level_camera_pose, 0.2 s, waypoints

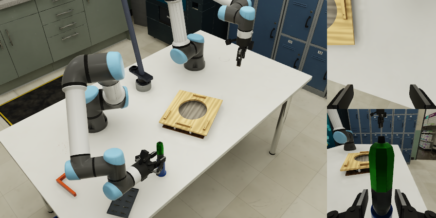R -58 1074 920, 61 21 76, 78 0 -63, 44. L 405 942 1505, 1 100 -1, 41 1 91, 85. Camera 1202, -2 65 76, 100 3 0
R485769480561521576578500437044 L601736626501600499541501591085

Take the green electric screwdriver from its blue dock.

R487769482561521576578500438044
